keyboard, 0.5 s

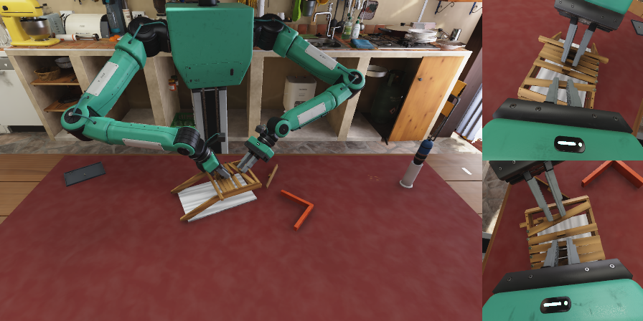R -54 601 727, 54 81 22, 38 0 -93, 17. L 10 601 759, -65 59 -47, -58 0 81, 17. Base. Camera 700, 0 60 80, 100 -1 0

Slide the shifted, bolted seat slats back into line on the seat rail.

R> x8 L> x17
